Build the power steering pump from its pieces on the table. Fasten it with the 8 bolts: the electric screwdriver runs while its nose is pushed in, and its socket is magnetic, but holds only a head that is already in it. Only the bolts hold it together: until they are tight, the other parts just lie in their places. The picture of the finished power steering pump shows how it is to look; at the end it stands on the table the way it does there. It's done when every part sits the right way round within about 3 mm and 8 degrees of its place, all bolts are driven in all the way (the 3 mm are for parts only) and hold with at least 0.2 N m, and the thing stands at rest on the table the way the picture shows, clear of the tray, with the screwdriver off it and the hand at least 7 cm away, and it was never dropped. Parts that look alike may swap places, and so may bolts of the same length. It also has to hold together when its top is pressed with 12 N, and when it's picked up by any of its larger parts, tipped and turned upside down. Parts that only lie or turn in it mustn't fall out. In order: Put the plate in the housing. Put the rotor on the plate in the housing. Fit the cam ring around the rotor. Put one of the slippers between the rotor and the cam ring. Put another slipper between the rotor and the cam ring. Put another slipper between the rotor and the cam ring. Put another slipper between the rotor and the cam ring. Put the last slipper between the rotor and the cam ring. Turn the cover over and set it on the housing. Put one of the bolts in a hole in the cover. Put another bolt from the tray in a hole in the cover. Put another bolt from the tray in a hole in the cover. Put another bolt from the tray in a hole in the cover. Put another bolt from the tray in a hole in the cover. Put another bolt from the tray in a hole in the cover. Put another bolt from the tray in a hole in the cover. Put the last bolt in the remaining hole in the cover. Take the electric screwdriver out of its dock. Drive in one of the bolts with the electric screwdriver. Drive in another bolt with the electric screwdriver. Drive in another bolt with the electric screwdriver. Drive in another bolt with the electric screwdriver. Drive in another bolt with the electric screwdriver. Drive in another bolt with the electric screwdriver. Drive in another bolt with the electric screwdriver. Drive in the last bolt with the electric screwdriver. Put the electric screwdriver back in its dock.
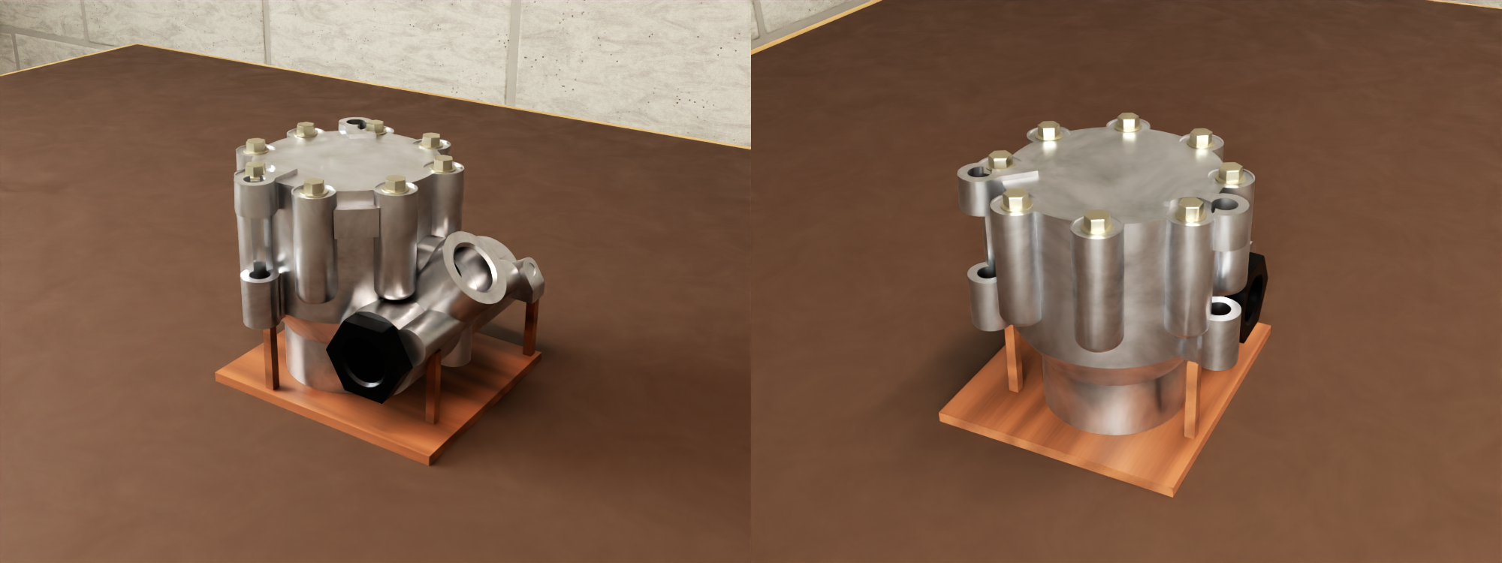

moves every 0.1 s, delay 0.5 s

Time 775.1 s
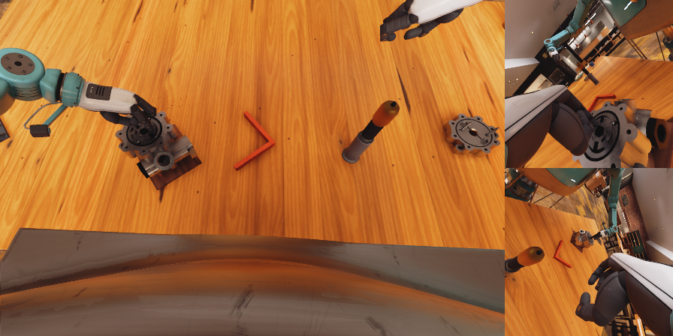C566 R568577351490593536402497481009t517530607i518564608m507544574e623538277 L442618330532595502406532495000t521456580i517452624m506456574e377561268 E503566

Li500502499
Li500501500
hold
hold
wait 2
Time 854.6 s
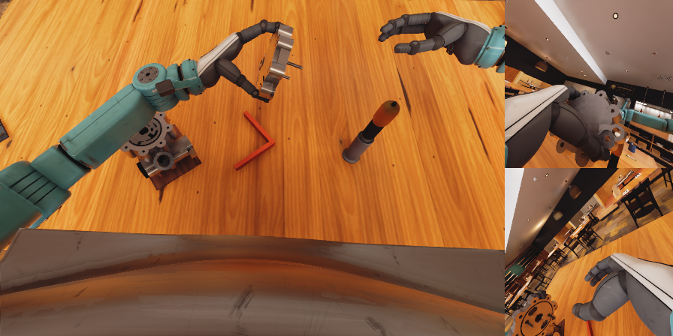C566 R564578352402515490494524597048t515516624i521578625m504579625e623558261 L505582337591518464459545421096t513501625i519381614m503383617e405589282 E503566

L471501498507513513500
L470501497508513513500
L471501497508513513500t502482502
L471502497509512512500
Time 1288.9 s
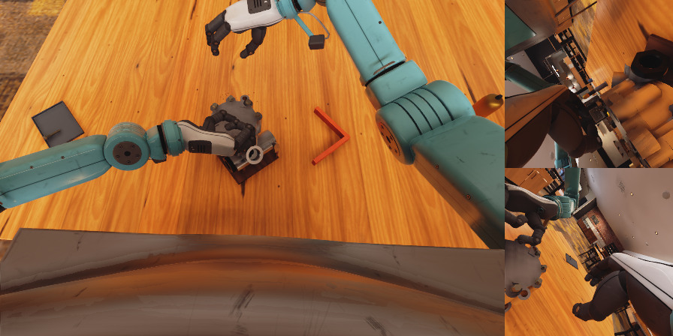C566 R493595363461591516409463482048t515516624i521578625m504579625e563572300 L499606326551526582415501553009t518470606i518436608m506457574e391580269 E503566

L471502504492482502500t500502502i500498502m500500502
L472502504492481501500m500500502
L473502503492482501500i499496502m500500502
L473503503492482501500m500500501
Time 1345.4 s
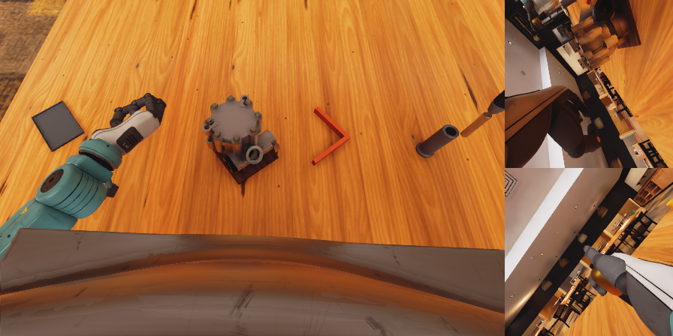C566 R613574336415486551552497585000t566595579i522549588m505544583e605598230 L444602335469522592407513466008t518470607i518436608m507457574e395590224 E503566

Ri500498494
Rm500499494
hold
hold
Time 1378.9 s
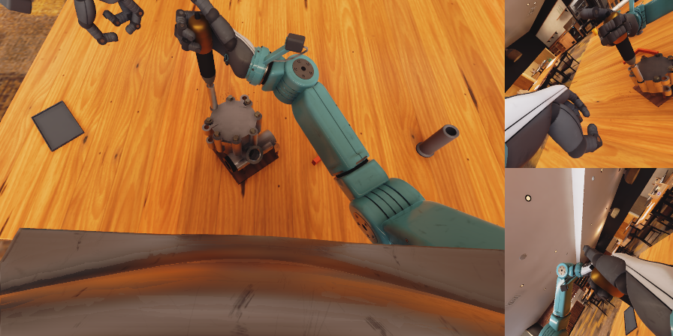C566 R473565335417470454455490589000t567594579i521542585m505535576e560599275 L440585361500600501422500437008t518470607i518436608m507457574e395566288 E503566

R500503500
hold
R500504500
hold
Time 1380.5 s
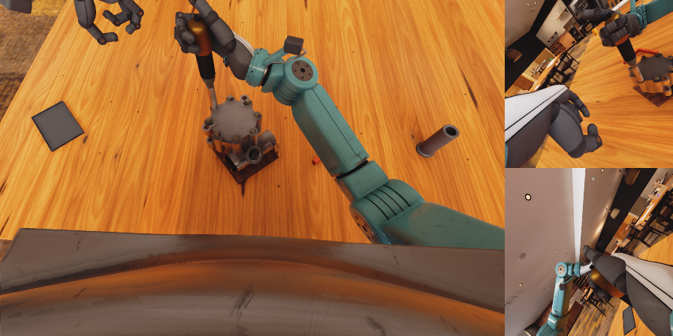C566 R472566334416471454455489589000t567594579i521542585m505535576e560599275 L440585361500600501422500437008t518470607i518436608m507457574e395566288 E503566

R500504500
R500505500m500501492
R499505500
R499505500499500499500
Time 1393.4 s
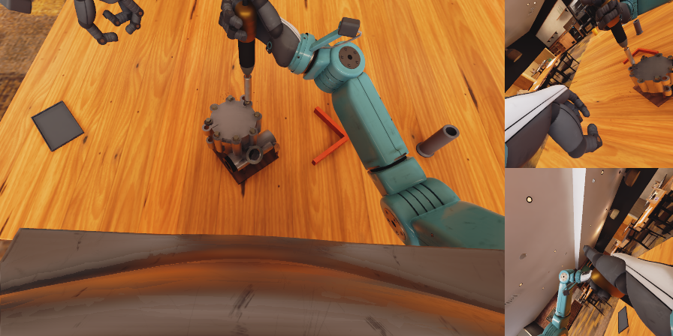C566 R491562337416472454455490589000t568594579i521541584m505534575e573598275 L440585361500600501422500437008t518470607i518436608m507457574e395566288 E503566

R500508500
R500508501
R500508501
hold
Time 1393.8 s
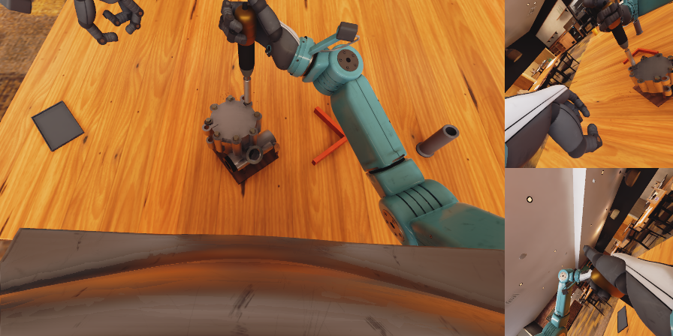C566 R491563337416472454455489589000t568594579i521541584m505534575e572599275 L440585361500600501422500437008t518470607i518436608m507457574e395566288 E503566

R500505500
hold
R500505501
hold
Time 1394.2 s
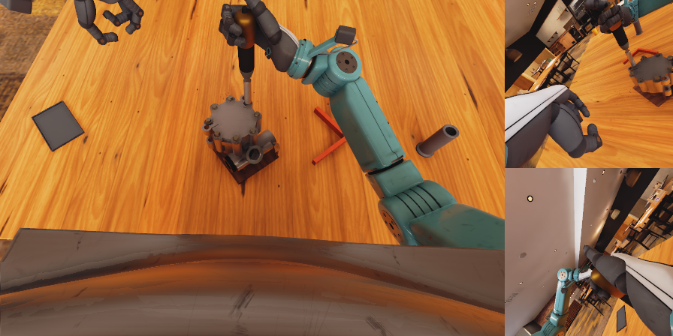C566 R491565337416473454455489589000t568594579i521541584m505534575e572599275 L440585361500600501422500437008t518470607i518436608m507457574e395566288 E503566

hold
hold
R500505501
hold
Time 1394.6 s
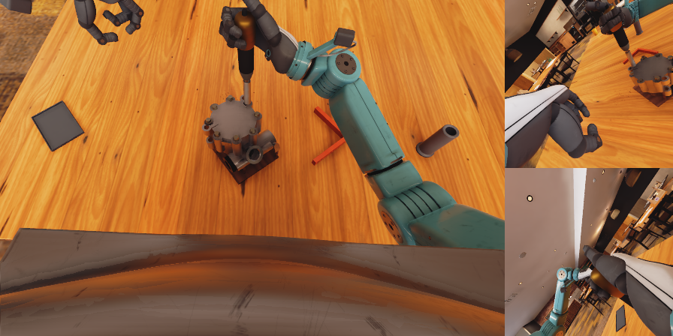C566 R491566337416473454455489589000t568594579i521541584m505534575e572599274 L440585361500600501422500437008t518470607i518436608m507457574e395566288 E503566

hold
hold
R501505501
hold
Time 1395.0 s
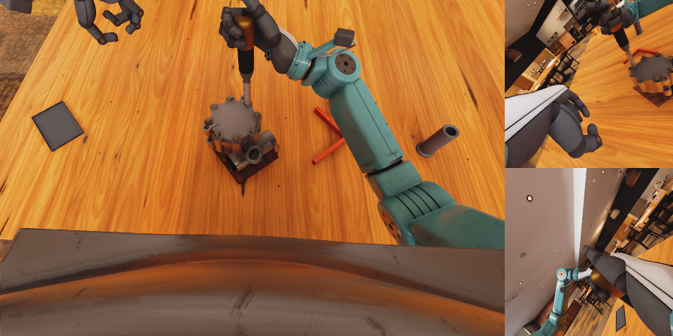C566 R491566337416473454455489589000t568594579i521541584m505534575e572599274 L440585361500600501422500437008t518470607i518436608m507457574e395566288 E503566

R500505501
R500505500
R500505500
R501506500
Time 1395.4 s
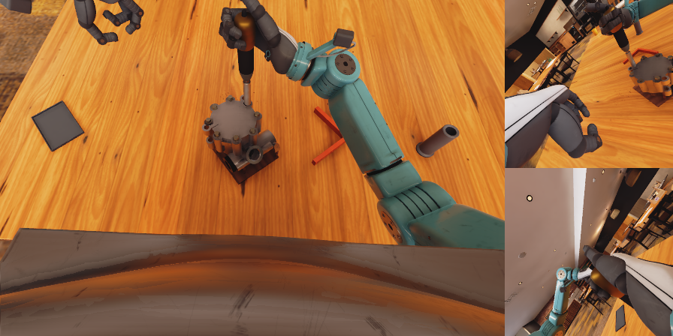C566 R491566337416473454455489589000t568594579i521541584m505534575e572599274 L440585361500600501422500437008t518470607i518436608m507457574e395566288 E503566

hold
R500505501
R500506501
hold
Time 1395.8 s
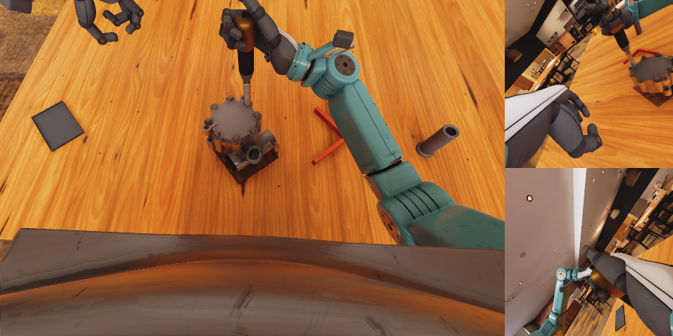C566 R491566337416473454455489589000t568594579i521541584m505534575e571599274 L440585361500600501422500437008t518470607i518436608m507457574e395566288 E503566

hold
Ri501499493m500502492
hold
hold
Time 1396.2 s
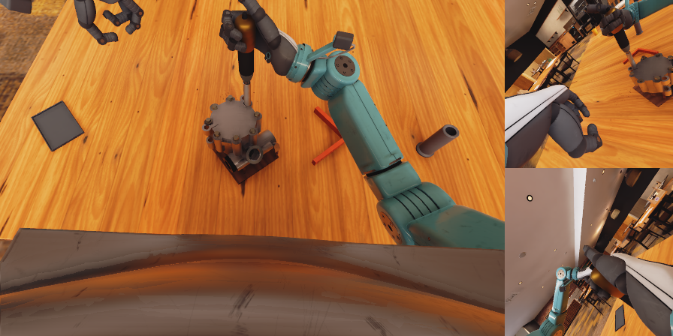C566 R491567337416473454455489589000t568594579i521541584m505534575e571599274 L440585361500600501422500437008t518470607i518436608m507457574e395566288 E503566

hold
hold
hold
hold
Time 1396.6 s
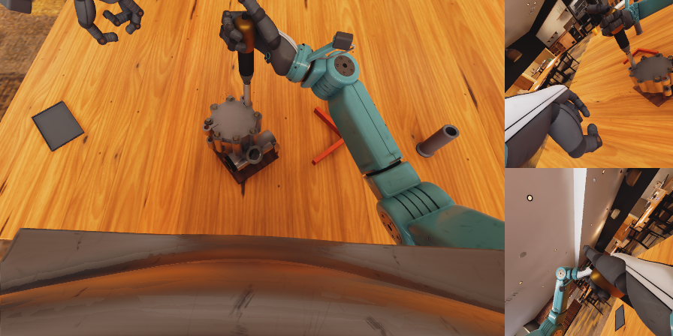C566 R491567337416473453455488588000t568594579i521541584m505533575e571599274 L440585361500600501422500437008t518470607i518436608m507457574e395566288 E503566

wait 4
R501503501
R500499501
R500492500
R499485498
R495481493
R489485484e504501497
R484492477
R480497473
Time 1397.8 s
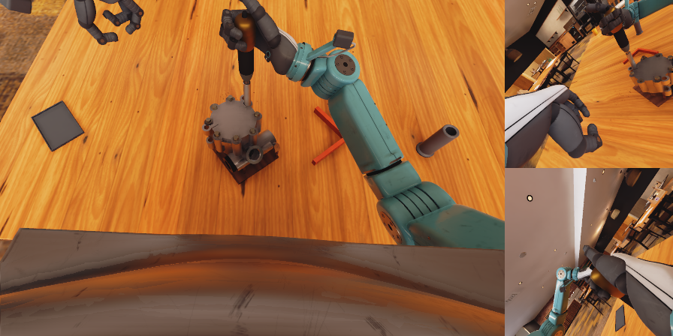C566 R491566337416473454455489589000t568594579i522540584m505533574e571599274 L440585361500600501422500437008t518470607i518436608m507457574e395566288 E503566

R479499471
R479499470e499506487
R481500472
R483502477
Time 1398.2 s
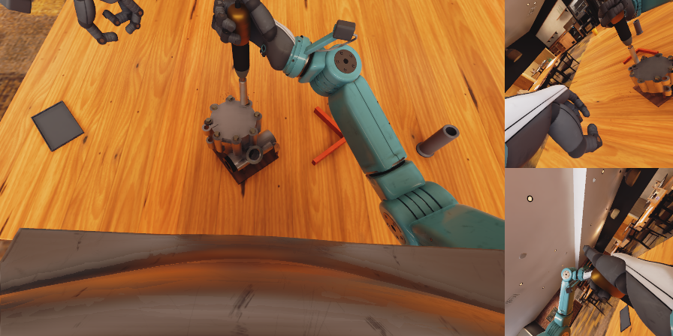C566 R487560332416472454455489589000t568594579i522540584m505533574e573599274 L440585361500600501422500437008t518470607i518436608m507457574e394566288 E503566

R488504484
R493505491
hold
hold
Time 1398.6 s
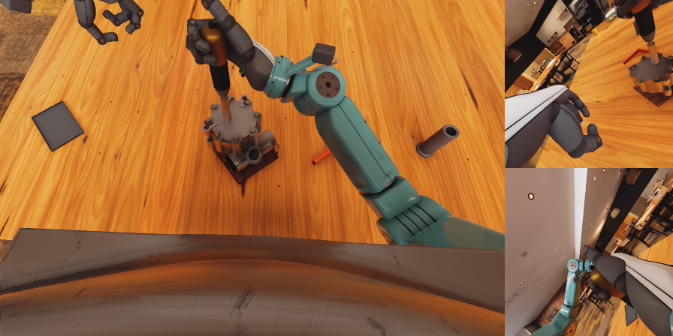C566 R479560320416472454455490589000t568594579i522540584m505533574e572602268 L440585361500600501422500437008t518470607i518436608m507457574e395566288 E503566

R500501500
hold
R500500500
hold
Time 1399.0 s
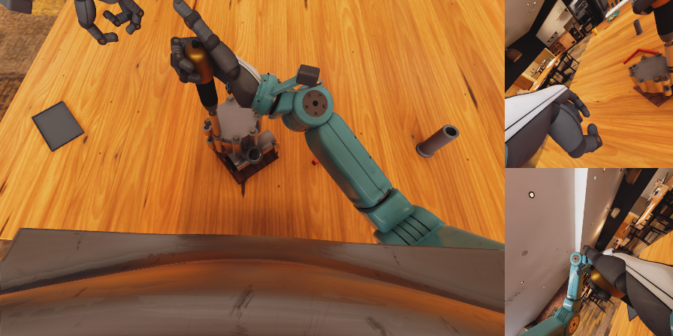C566 R475562315416472454455490589000t568594579i522540584m505533574e571604265 L440585361500600501422500437008t518470607i518436608m507457574e395566288 E503566

hold
hold
hold
hold
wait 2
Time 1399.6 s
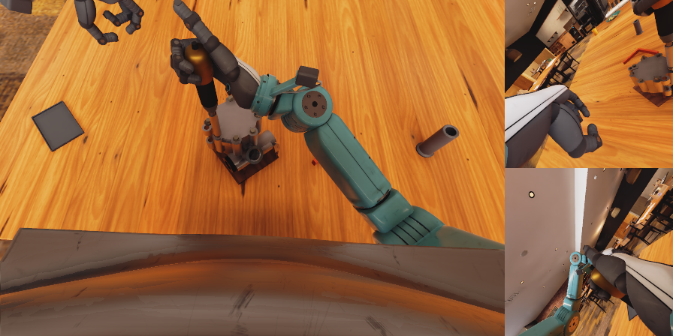C566 R475562315416472454455490589000t568594579i522540584m505533574e570604264 L440585361500600501422500437008t518470607i518436608m507457574e395566288 E503566

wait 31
R500500500
R500501501501500500500
R500502501
R500503500
R500504500
R500504500
R500506500500500500500
R500507500
R500507500
R500507501
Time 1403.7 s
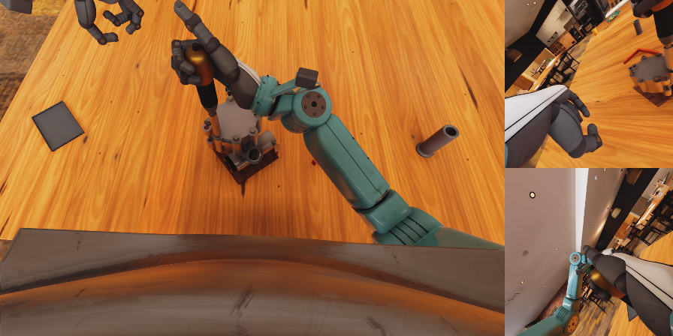C566 R475563315416472454455489589000t568594579i522540584m505533574e570604264 L440585361500600501422500437008t518470607i518436608m507457574e395566288 E503566

R500504501
R500504500
R500504500
hold
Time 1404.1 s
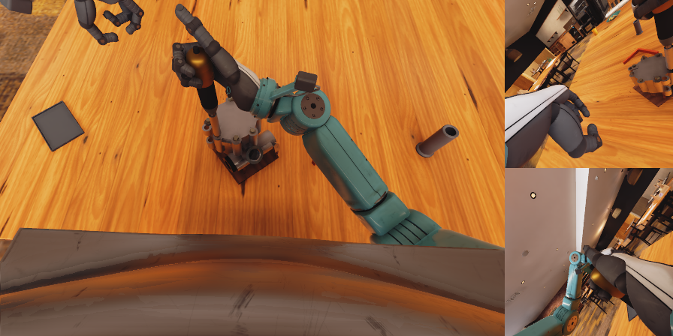C566 R475564315416472454455488589000t568594579i522540584m505533574e569605263 L440585361500600501422500437008t518470607i518436608m507457574e395566288 E503566

hold
R500504501
hold
hold
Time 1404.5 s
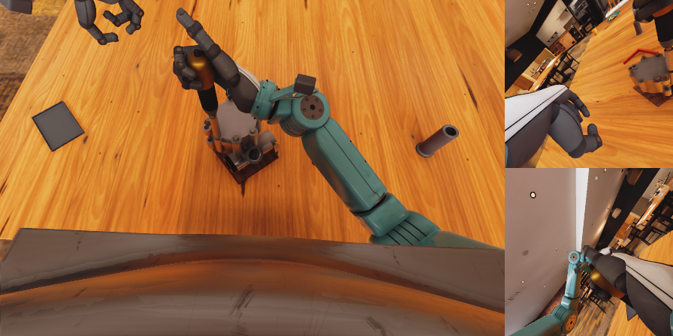C566 R474565315416472454455488589000t568594579i522540584m505533574e569605263 L440585361500600501422500437008t518470607i518436608m507457574e395566288 E503566

R500504500
hold
R500504500
R500504501
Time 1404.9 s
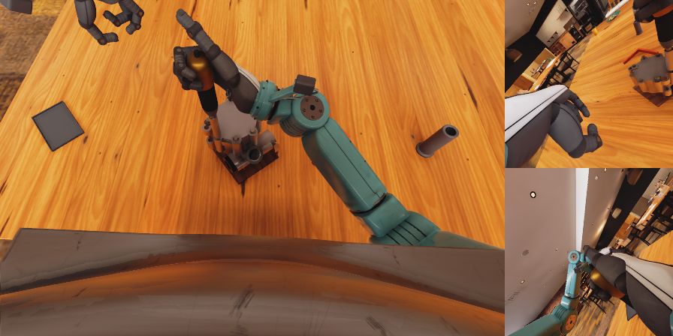C566 R474565315416472454455488589000t568594579i522540584m505533574e569605263 L440585361500600501422500437008t518470607i518436608m507457574e395566288 E503566

hold
R500504501
hold
hold
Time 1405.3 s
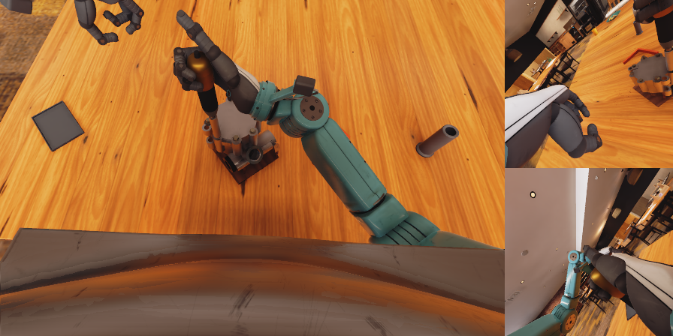C566 R474566315416472454455488589000t568594579i522540584m505533574e569605262 L440585361500600501422500437008t518470607i518436608m507457574e395566288 E503566

R501504500
hold
R500504501
R500504501
